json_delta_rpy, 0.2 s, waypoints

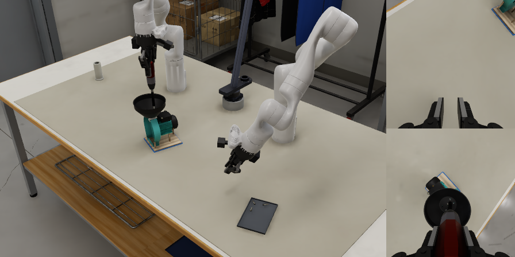R 455 -16 353, 0 1 -100, 87 50 0, 30. L 460 390 108, 8 -52 -85, -79 -56 26, 18. Camera 1416 1238 1095, -57 -61 -54, -71 70 -4

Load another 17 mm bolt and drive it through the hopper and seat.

{"right": {"position": {"x": -0.9, "y": -0.2, "z": -14.8}, "rotation": {"roll": 0.0, "pitch": -0.4, "yaw": 0.1}, "grip": 0.23}, "left": {"position": {"x": -3.3, "y": 47.4, "z": -11.7}, "rotation": {"roll": 10.8, "pitch": 3.1, "yaw": 8.9}, "grip": 0.20}}
